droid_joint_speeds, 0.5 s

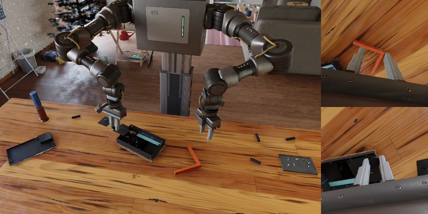R joints 81 22 -109 102 -70 -22 4, 500 -170 121, 17 -5 -98, -25 -97 0, 22. L joints 86 39 -109 110 -71 -10 114, 459 271 152, 0 0 -100, 72 69 0, 44. Torso joints 825. Base. Camera 1221 291 892, -75 -23 -62, -28 96 -2

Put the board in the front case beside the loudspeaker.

[-0.08, -0.07, -0.12, -0.11, 0.16, -0.07, -0.04, 1.00, 0.00, 0.01, 0.00, 0.01, 0.00, 0.00, 0.00, 0.60, -0.002, 0.000, 0.000, 0.000]
